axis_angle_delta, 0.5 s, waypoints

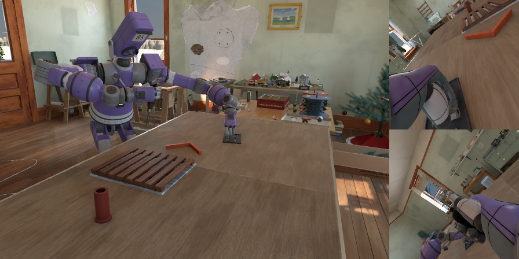R 515 13 1051, -43 90 0, 90 43 0, 0, tips 69 94 79, 21 34 76, 5 31 65, -11 31 66. L 580 386 762, 6 -4 -100, -79 61 -7, 0, tips 18 -40 106, 19 -52 108, 7 -44 64, -10 -42 56. Base. Camera 1610 -568 1237, -78 56 -29, 57 82 2

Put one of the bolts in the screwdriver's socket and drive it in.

right position: 0.0 0.0 0.0; rotation: -0.88 -0.48 0.00 0.3; thumb: -0.6 0.2 0.0; index: 0.0 -0.1 -0.5; middle: 0.0 0.2 -0.4; ring: 0.0 0.0 -0.4
left position: 0.0 0.1 2.0; thumb: 0.1 -0.6 -0.3; index: 0.1 0.5 -0.3; middle: 0.0 -0.1 -0.1; ring: 0.0 0.0 0.0
base: 0.0 0.0 0.0
